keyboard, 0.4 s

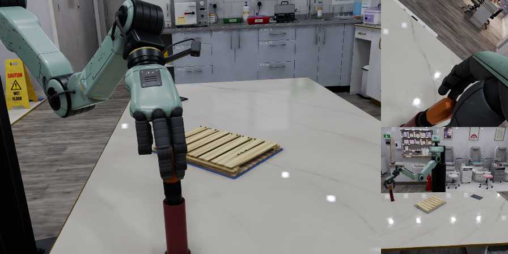R -48 256 592, 3 100 -3, 15 -3 -99, 56, tips 19 19 149, 31 94 150, 8 94 150, -13 49 80. Base. Camera 445, -2 32 95, 100 5 0

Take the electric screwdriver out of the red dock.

> f29 s2 x1
